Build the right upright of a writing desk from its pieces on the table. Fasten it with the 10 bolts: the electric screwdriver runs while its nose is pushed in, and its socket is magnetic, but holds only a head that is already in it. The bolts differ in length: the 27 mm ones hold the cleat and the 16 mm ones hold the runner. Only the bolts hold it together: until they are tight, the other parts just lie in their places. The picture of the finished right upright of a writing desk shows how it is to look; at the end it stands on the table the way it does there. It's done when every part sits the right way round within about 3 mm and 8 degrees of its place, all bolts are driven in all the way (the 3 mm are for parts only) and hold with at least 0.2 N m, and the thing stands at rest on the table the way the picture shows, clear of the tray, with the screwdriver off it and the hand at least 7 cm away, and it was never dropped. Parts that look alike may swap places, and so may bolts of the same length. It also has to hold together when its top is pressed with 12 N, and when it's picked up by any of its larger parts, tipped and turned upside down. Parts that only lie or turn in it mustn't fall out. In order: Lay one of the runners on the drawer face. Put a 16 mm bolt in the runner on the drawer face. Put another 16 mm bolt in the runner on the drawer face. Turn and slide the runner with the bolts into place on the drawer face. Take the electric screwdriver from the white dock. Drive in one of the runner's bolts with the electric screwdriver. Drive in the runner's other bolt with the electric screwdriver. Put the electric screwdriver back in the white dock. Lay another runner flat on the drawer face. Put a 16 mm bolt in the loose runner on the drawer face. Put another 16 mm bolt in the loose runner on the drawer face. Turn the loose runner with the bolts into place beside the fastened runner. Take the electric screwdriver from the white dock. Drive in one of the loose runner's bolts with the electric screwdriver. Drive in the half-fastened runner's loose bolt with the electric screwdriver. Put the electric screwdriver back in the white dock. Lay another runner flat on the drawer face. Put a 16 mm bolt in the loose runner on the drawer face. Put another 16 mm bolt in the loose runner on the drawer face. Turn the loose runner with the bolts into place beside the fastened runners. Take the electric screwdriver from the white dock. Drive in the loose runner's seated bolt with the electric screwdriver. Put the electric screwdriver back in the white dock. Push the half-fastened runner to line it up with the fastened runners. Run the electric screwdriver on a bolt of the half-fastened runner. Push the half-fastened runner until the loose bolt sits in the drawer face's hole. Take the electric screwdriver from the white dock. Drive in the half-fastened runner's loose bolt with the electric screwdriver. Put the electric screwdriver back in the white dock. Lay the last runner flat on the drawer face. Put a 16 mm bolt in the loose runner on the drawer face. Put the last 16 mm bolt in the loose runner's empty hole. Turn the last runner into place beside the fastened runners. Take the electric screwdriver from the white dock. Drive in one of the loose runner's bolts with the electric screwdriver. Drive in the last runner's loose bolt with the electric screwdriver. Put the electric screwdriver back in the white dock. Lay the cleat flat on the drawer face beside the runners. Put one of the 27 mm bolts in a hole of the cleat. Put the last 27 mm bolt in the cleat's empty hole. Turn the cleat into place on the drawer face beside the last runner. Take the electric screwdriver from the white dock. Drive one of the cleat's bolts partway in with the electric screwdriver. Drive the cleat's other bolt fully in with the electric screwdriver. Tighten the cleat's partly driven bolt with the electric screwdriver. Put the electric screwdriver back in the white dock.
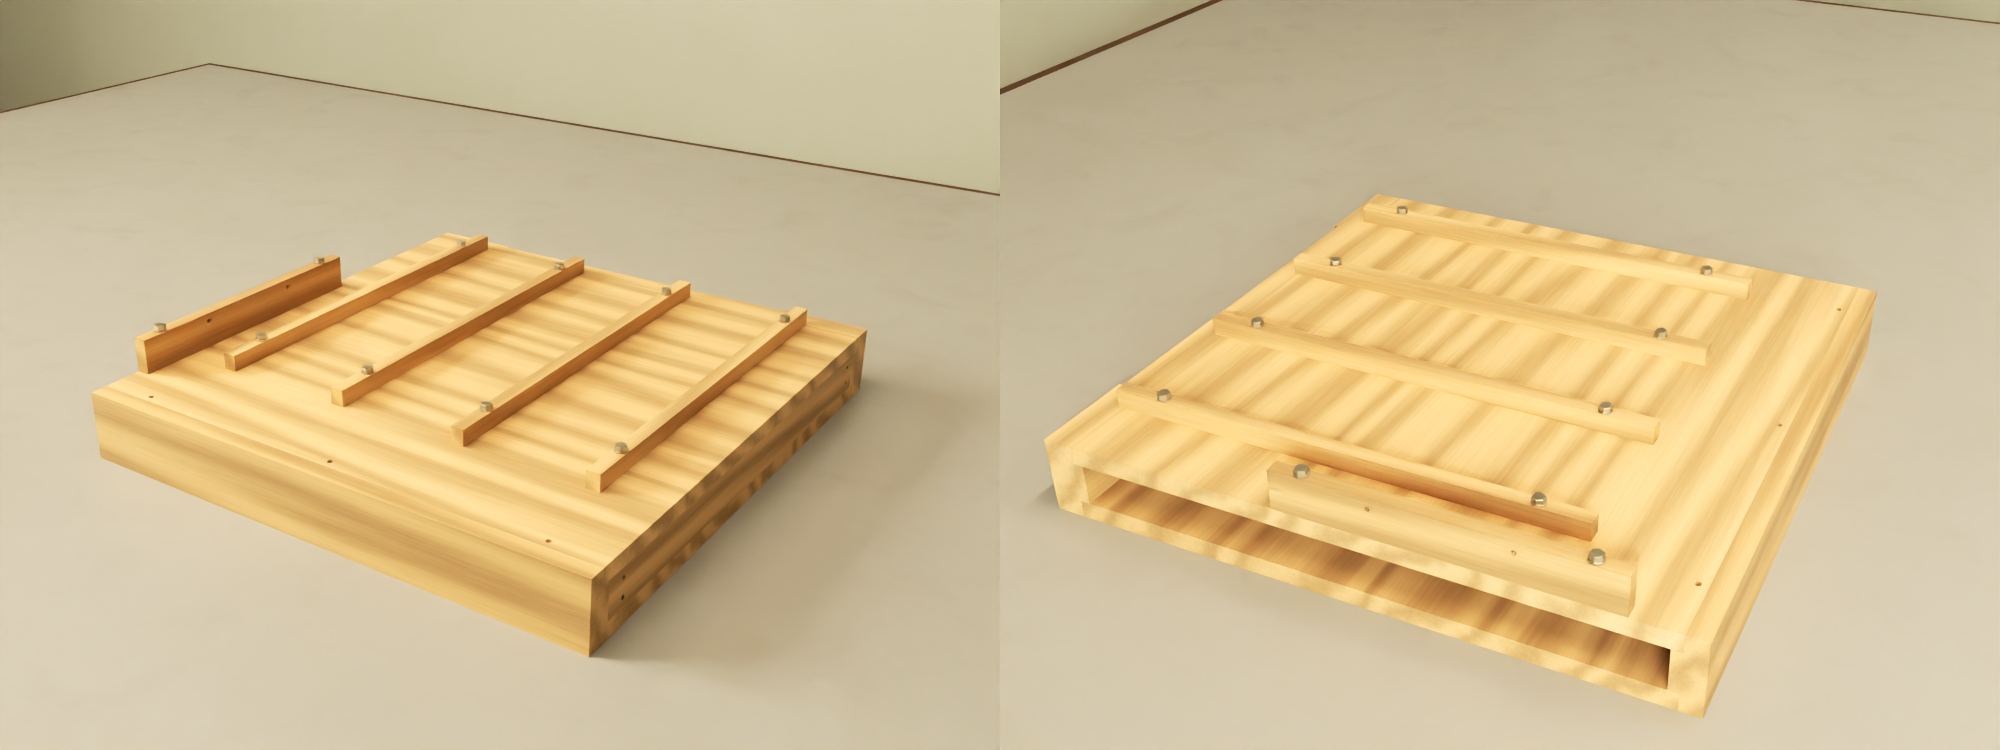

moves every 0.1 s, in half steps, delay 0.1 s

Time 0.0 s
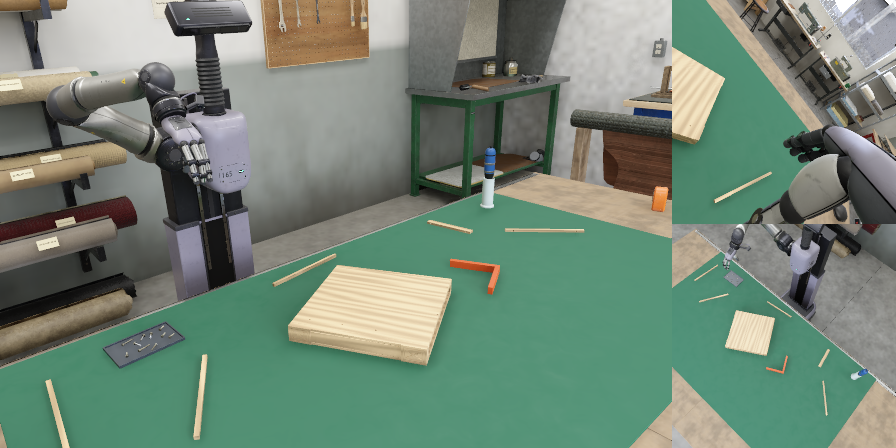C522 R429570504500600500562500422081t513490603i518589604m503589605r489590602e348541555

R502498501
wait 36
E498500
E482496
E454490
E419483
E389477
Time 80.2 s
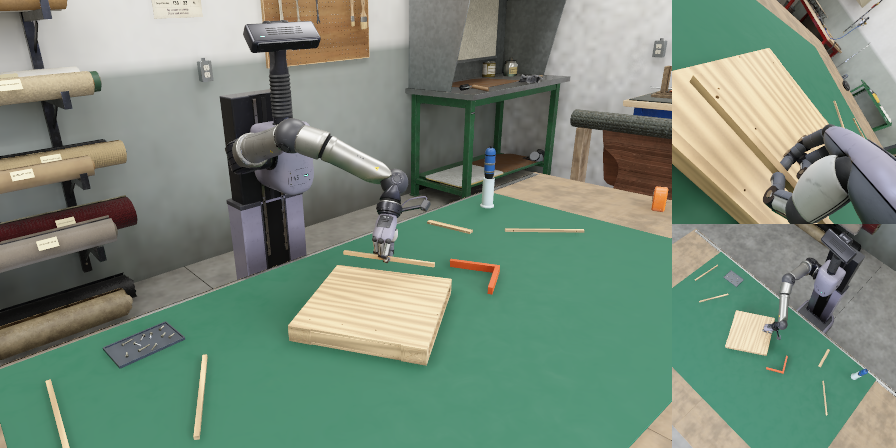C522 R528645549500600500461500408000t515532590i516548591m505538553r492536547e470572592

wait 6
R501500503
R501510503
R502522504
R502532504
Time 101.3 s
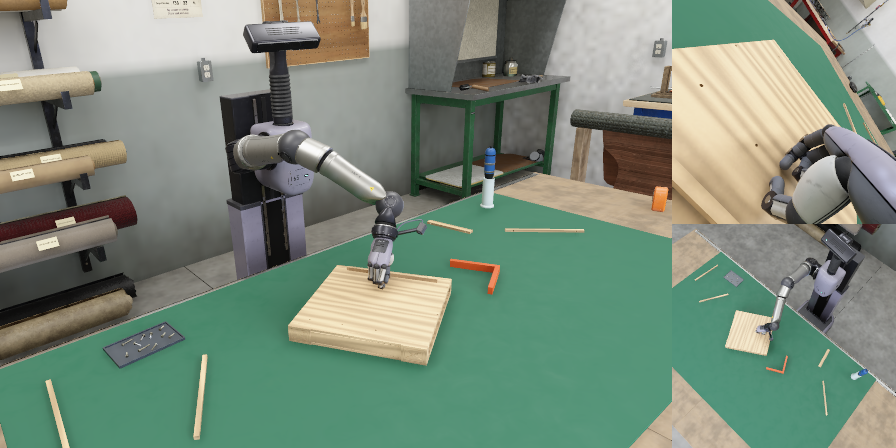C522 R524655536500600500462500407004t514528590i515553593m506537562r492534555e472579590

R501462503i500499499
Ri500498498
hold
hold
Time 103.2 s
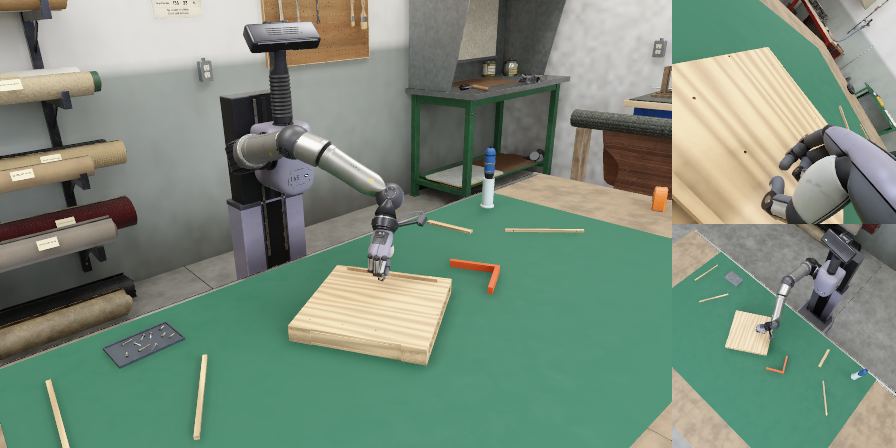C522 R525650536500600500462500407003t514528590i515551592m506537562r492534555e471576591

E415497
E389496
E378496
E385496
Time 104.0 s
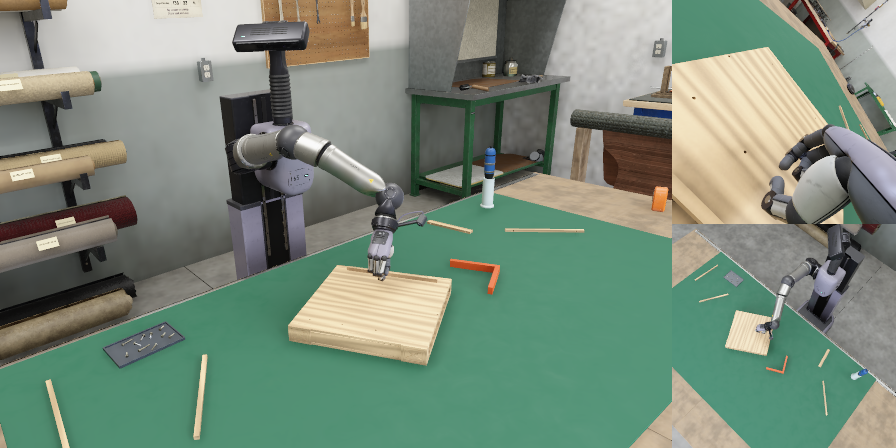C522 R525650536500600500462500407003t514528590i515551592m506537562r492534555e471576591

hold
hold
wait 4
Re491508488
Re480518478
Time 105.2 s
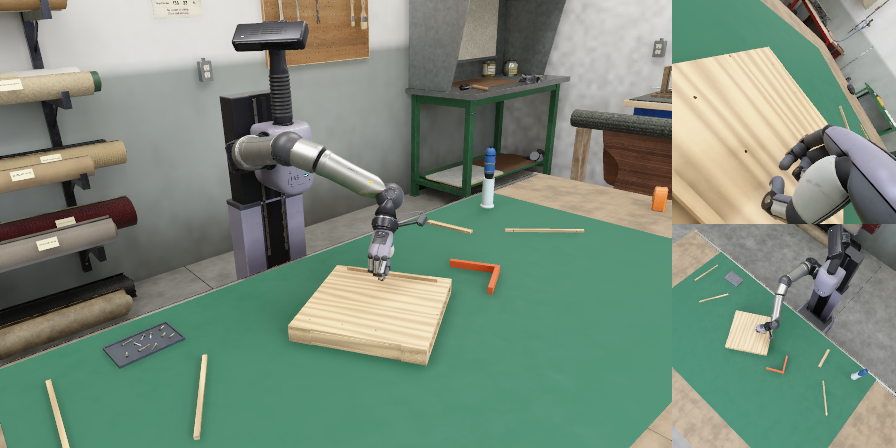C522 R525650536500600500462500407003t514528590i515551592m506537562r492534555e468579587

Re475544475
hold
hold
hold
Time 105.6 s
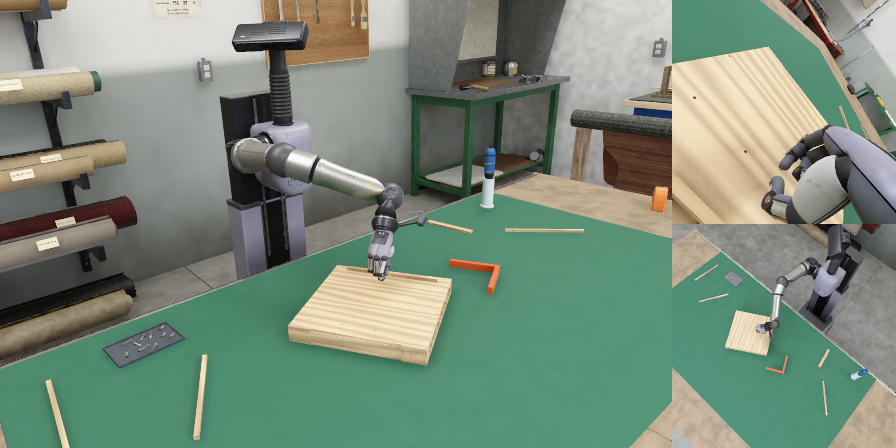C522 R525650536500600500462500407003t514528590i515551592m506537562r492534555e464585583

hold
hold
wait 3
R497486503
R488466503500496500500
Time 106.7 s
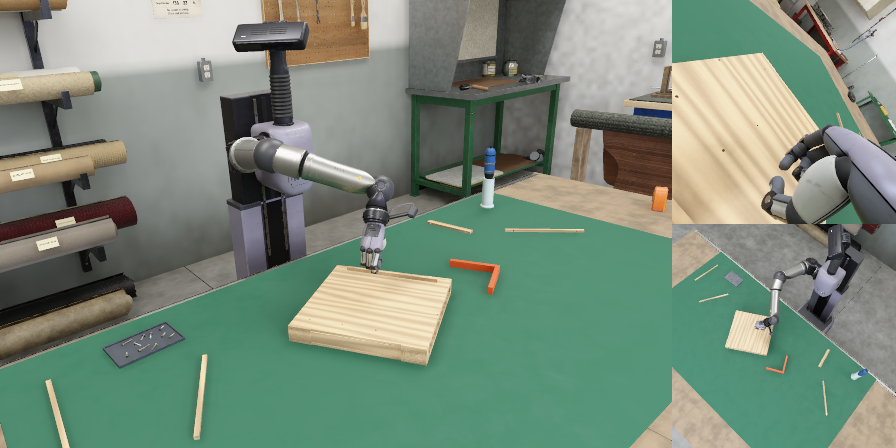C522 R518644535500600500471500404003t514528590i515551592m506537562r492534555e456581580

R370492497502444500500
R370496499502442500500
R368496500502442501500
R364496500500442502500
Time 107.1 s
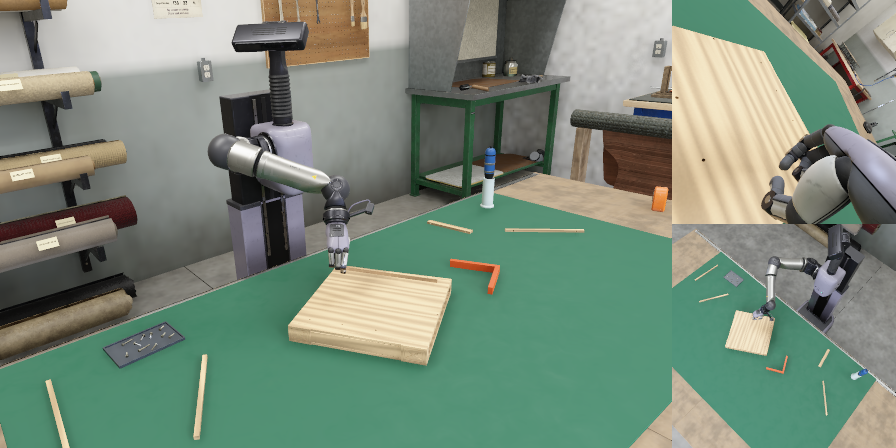C522 R498643534500600500501500400003t514528590i515551592m506537562r492534555e429576575

R363494503500442500500e319538536
R364494500500442500500
R368494498500442500500
R369492495500442500500
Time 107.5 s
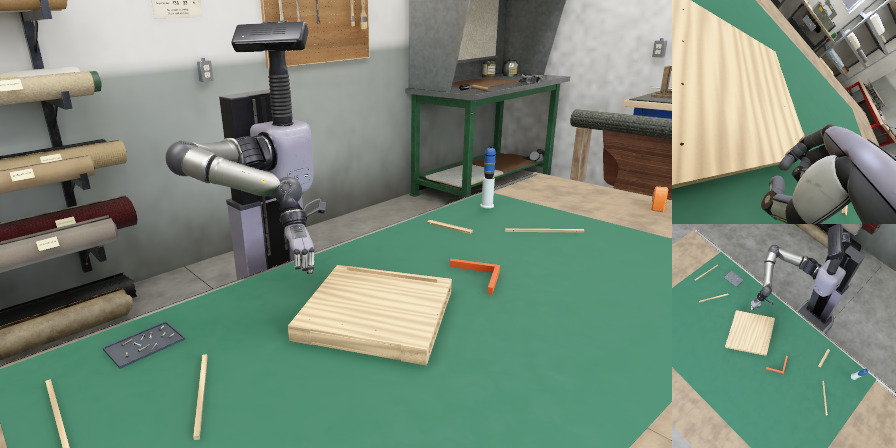C522 R476642533500600500532500405003t514528590i515551592m506537562r492534555e401580579

R369494495500442500500
R367496496500442500500
R365498496500442502500
R367496496500442502500
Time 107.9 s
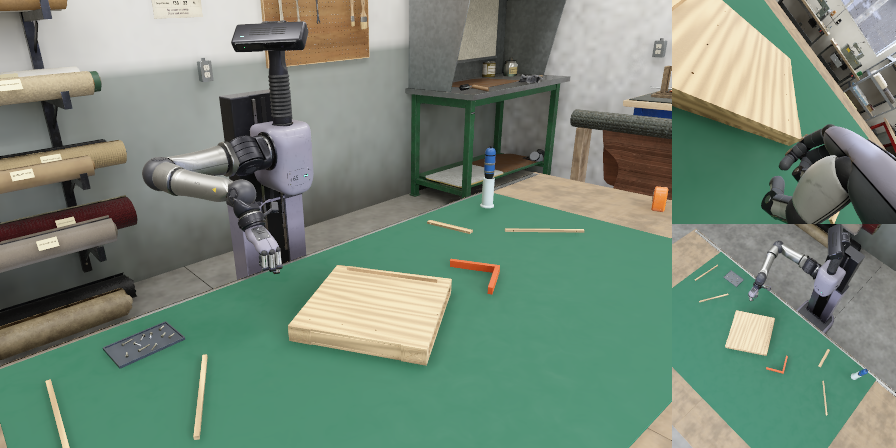C522 R455641532500600500560500420003t514528590i515551592m506537562r492534555e380593591

R375496496500444500500
R386498497500448500500e470544546
R409498498498458500500
R442500500
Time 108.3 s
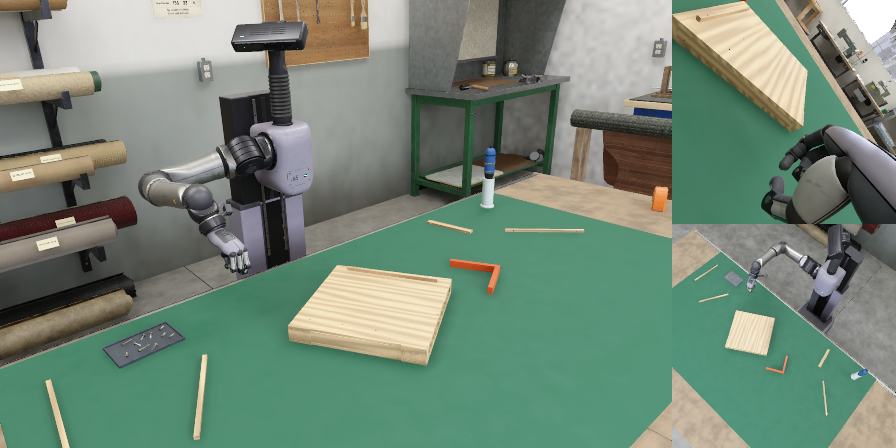C522 R435641532500600501580500440003t514528590i515551592m506537562r492534555e371605602

hold
hold
hold
hold
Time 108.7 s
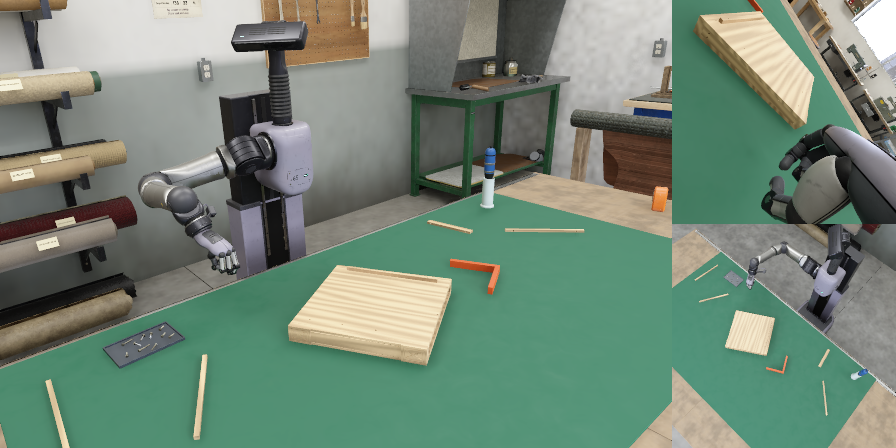C522 R430641531500600500585500447003t514528590i515551592m506537562r492534555e370607604

hold
B500499500
R502498501500498500500 B500494500
B500484500
B500473500
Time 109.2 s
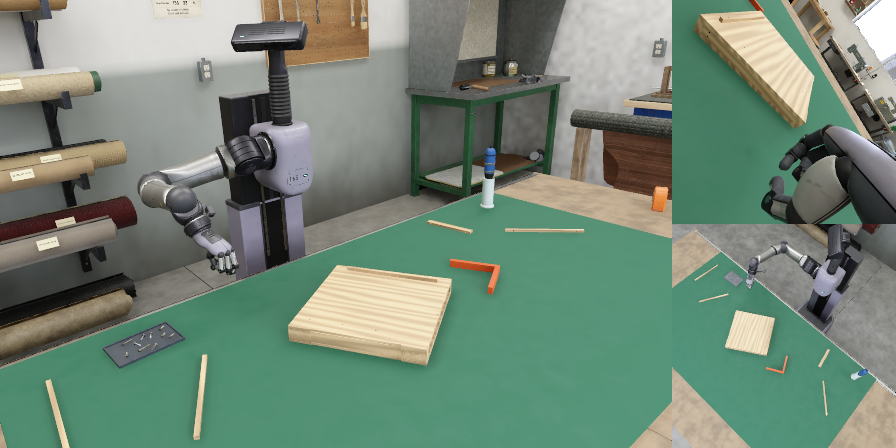C522 R429641531499600500585500448003t514528590i515551592m506537562r492534555e369607603

B500463500
B500454500
B500447499
B501441499
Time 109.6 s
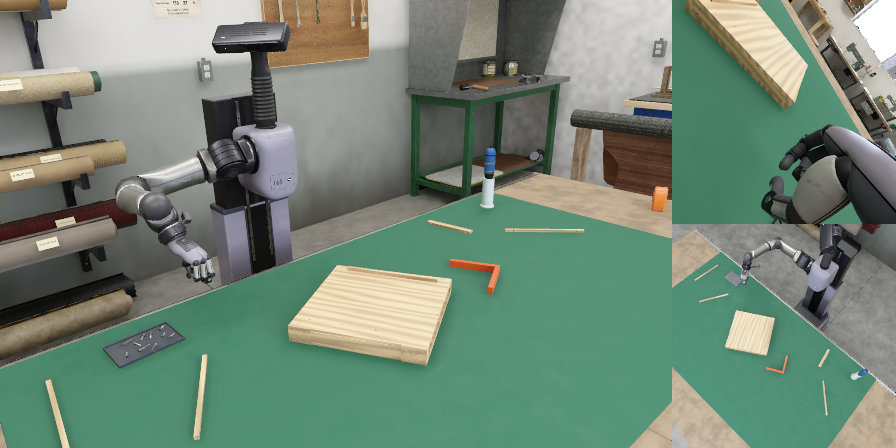C522 R415641520499600500585500448003t514528590i515551592m506537562r492534555e358606594

B501436500
B500433500
B500433499
B500434499
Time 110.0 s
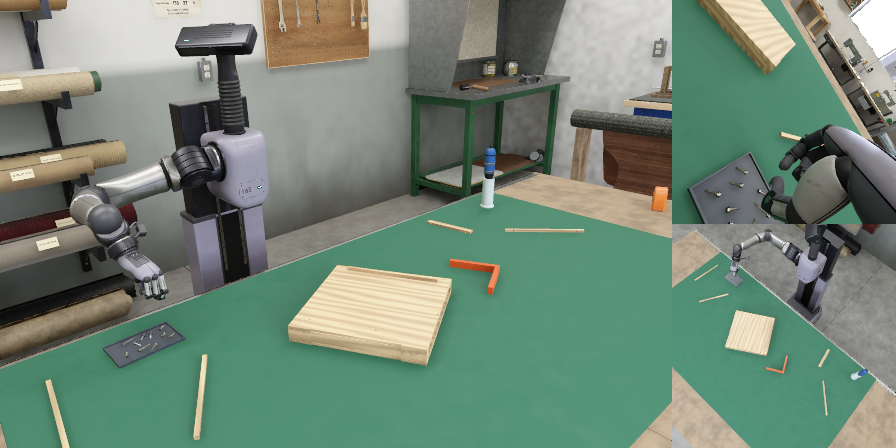C522 R392641502500600500585500448003t514528590i515551592m506537562r492534555e336606577

B500437500
B500441500
B501447499
B500454499
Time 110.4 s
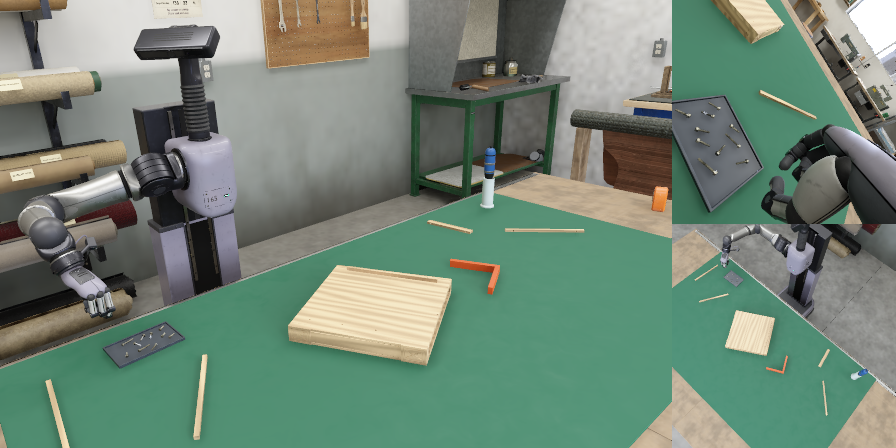C522 R371641486500600500585500448003t514528590i515551592m506537562r492534555e314606560

B500463500
B500473500
B500484500
hold
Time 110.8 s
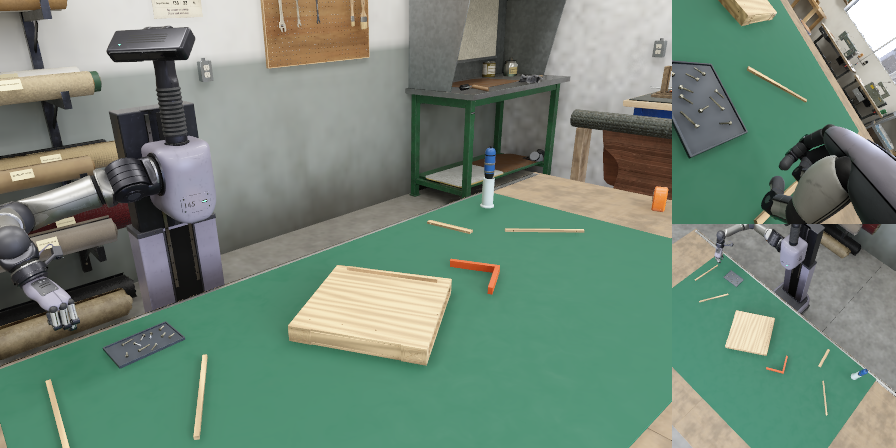C522 R359641476500600500585500447003t514528590i515551592m506537562r492534555e301606550

hold
hold
hold
hold
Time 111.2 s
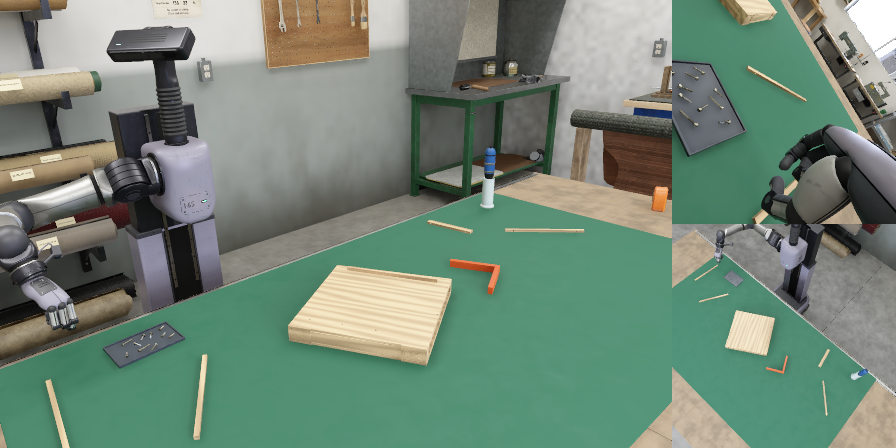C522 R360641477499600500585500448003t514528590i515551592m506537562r492534555e300606549

hold
hold
hold
hold
hold
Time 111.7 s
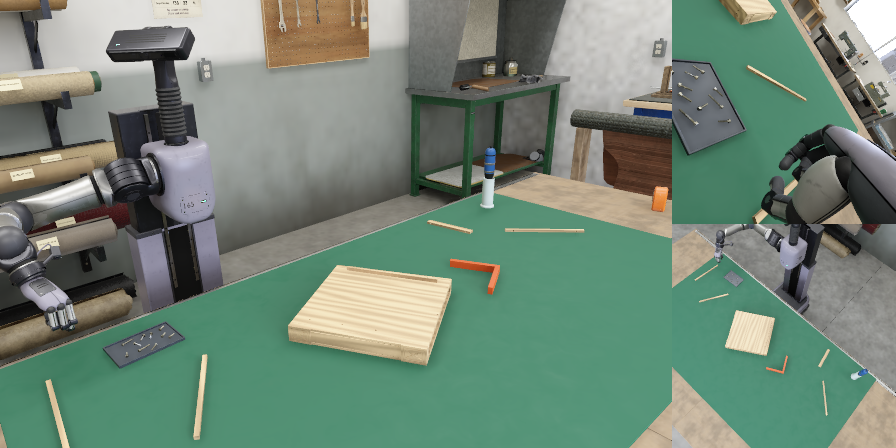C522 R359641476500600500585500447003t514528590i515551592m506537562r492534555e300606549

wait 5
R504498501
R511498501
R516496500
R518496499500498500500
R516496500
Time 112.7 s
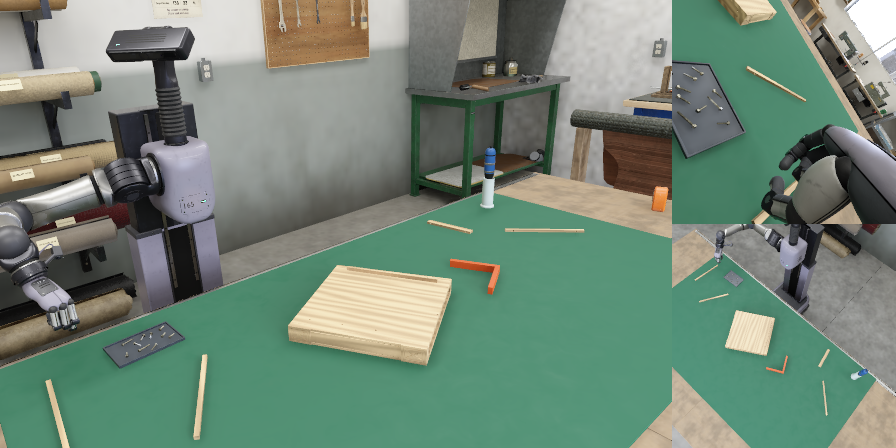C522 R361641476499600500585500448003t514528590i515551592m506537562r492534555e300606549

R510498500
hold
hold
hold
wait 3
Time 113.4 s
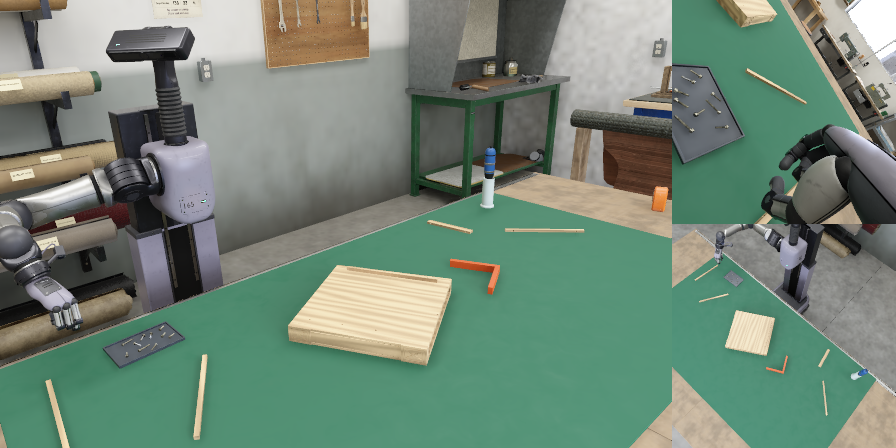C522 R362640476500600500586500448003t514528590i515551592m506537562r492534555e301605547

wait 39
R506500507500514500500
R514500515500534500500
R520502524500552500500
R526500531500564500500
R527502534500572500500
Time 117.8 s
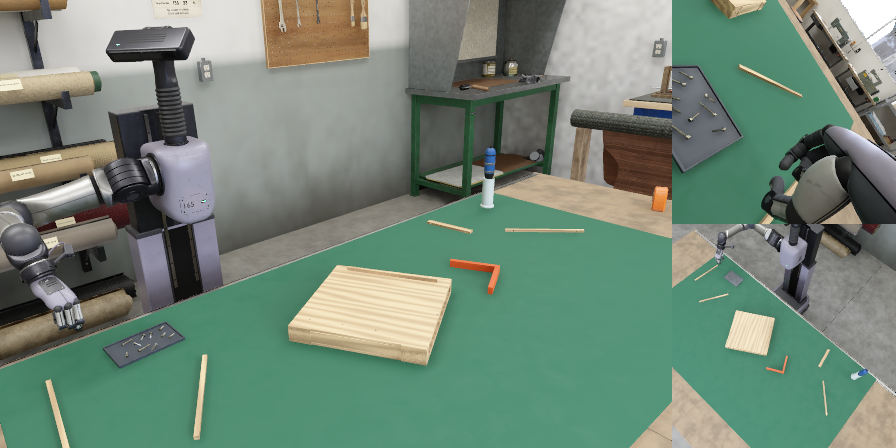C522 R364641478499600500578501437003t514528590i515551592m506537562r492534555e300606549

R528500536500574500500
R528500536500576498500
R528500536498576499500
R527500534498578499500
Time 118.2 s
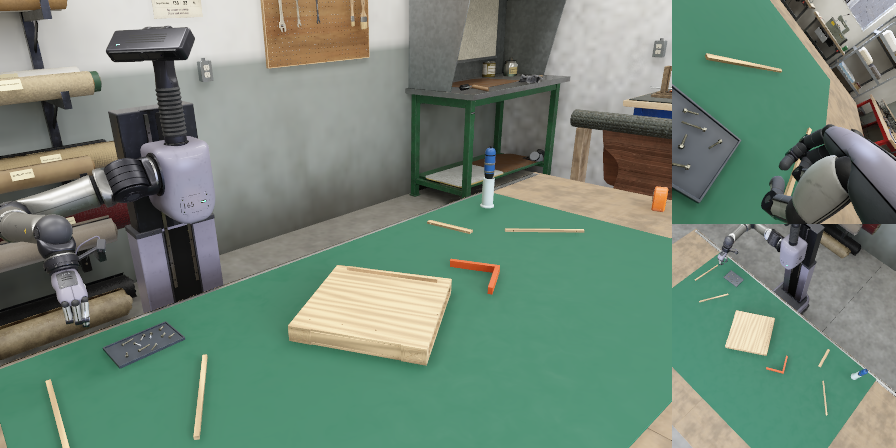C522 R368641483499600501548501412003t514528590i515551592m506537562r492534555e299607551

R529502534498578499500
R530502536498578499500
R530502538498576500500
R530504538500576500500
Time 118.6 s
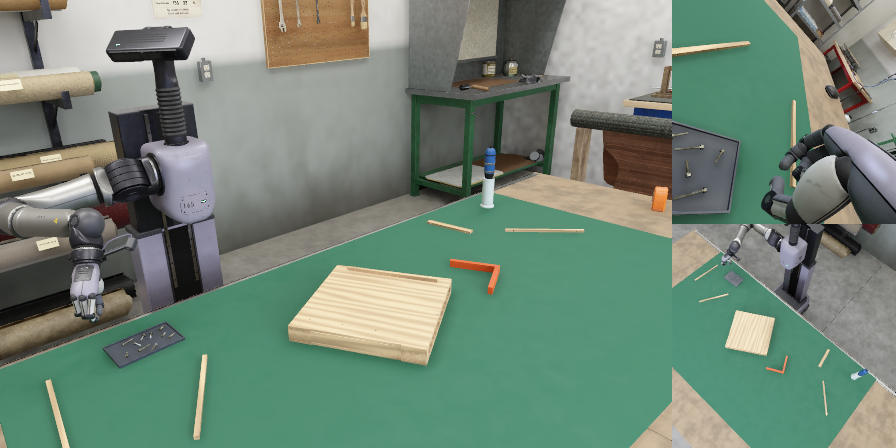C522 R372642488500600501508501400003t514528590i515551592m506537562r492534555e302603546

R528504536500576500500
R528510536500576500500
R530518536498576500500
R526542531498568500500
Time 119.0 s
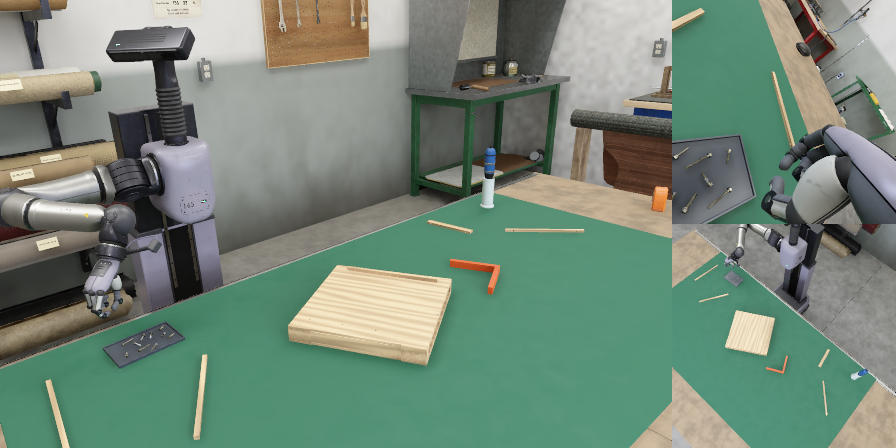C522 R376643494500600501467501405003t514528590i515551592m506537562r492534555e310593536

R520572524500552500500
R512586516500534500500
R506582509
R503560505
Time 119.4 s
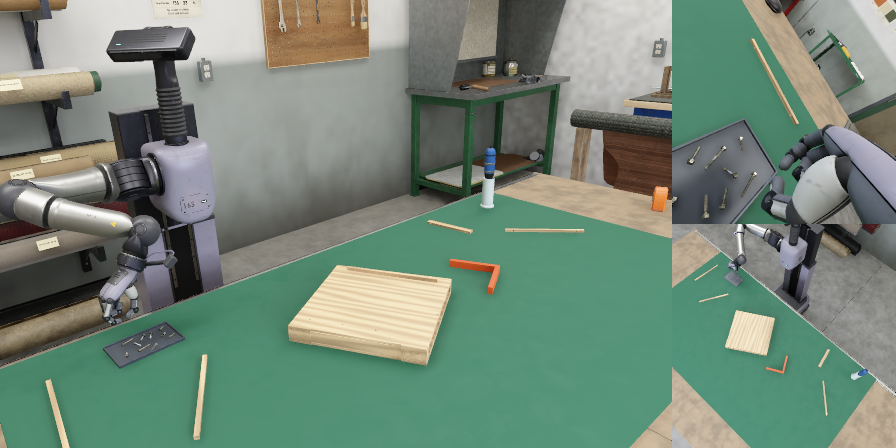C522 R380652498500600501440501420003t514528590i515551592m506537562r492534555e322587528

hold
R500514502
hold
hold
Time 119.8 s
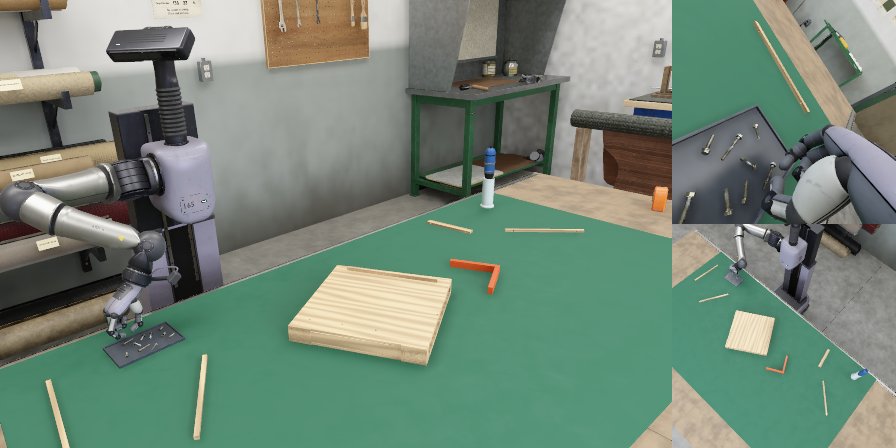C522 R380660498500600500437500422003t514528590i515551592m506537562r492534555e325588526

hold
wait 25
R509502496
R520504489
R529510483
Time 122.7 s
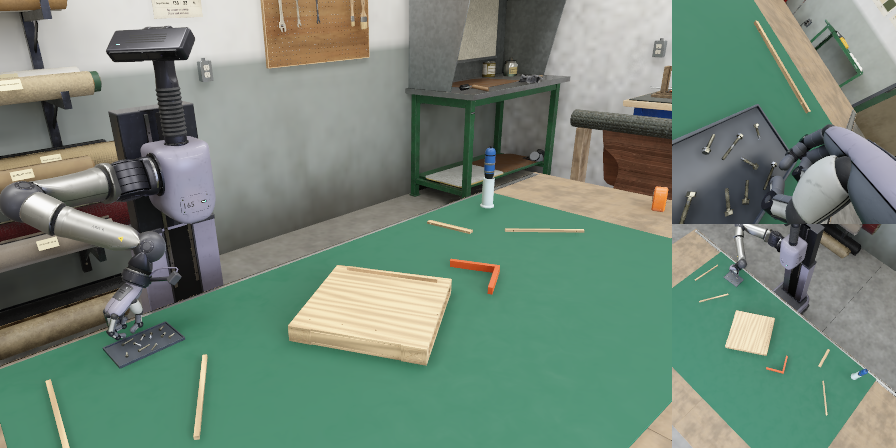C522 R380660498500600500437501422003t514528590i515551592m506537562r492534555e325588526

R531514482500502500500
R525516485
R516518492
R507514496
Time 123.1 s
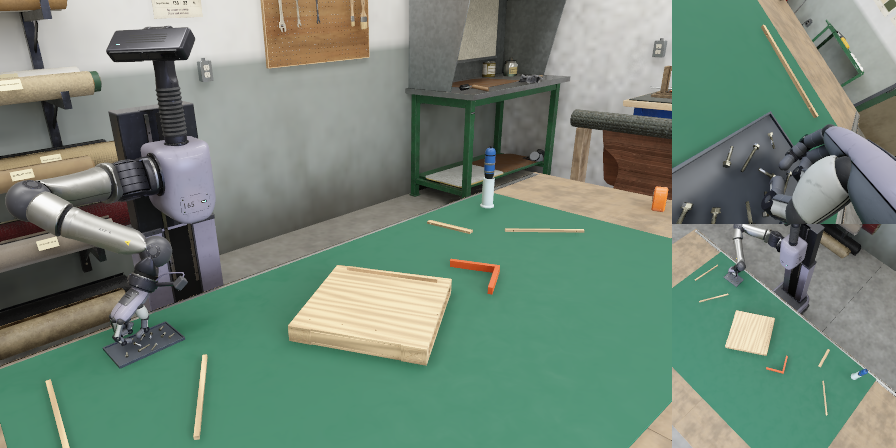C522 R384662495500600501437501423003t514528590i515551592m506537562r492534555e331587523

hold
hold
hold
hold
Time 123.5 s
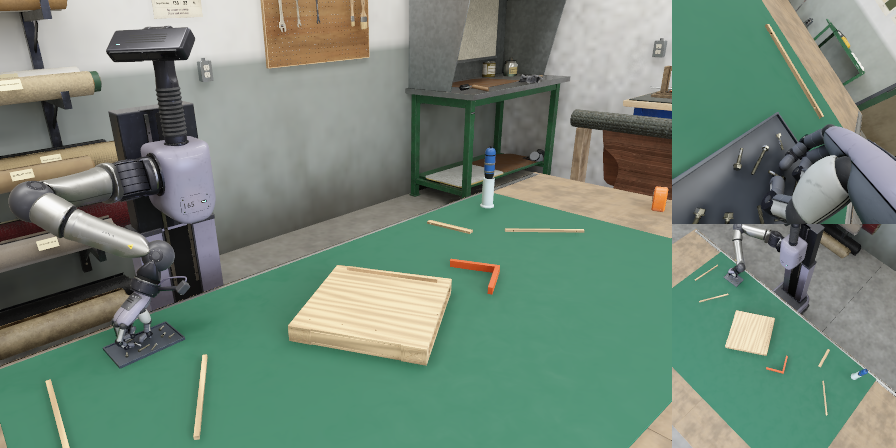C522 R385664495500600501437501423003t514528590i515551592m506537562r492534555e332587523

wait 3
R500500502
hold
R500502502
hold
hold
R502500501i500499499
R502502501t501502499i501496498r500500499
